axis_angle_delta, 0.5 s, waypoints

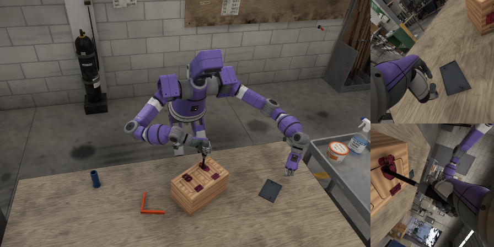R 542 -67 297, 88 36 -32, -40 91 -7, 0, tips 65 96 78, 21 30 72, 6 27 61, -12 24 57. L 627 381 130, 0 0 -100, -76 65 0, 7, tips 17 -31 107, 18 -63 108, 6 -43 74, -10 -40 66. Base. Camera 1484 -511 1386, -73 23 -64, 27 96 3

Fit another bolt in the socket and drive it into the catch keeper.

right position: 0.1 0.0 -0.4; rotation: -0.10 -0.96 0.24 0.5; thumb: 0.0 -0.1 0.2; index: 0.0 0.0 -0.5; middle: -0.1 0.3 -0.2; ring: 0.0 0.2 -0.5
left position: 0.0 0.0 0.0; gripper: 0.7; thumb: 0.0 0.0 0.0; index: 0.0 0.0 0.0; middle: 0.0 0.0 0.0; ring: 0.0 0.0 -0.1
base: 0.0 0.0 0.0
